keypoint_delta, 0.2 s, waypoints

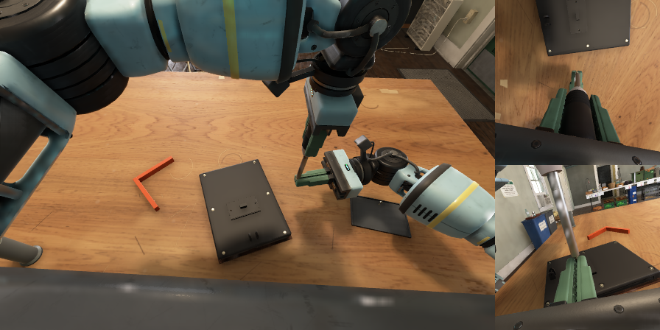R 126 426 266, -99 9 -13, -13 0 99, 2. L 117 291 265, -1 100 0, 4 0 100, 31. Base. Head 3 54. Camera 556, 0 81 59, 100 0 0

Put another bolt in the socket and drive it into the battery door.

R500499500500499496499499505 L500503500499500470501500530 B500500500
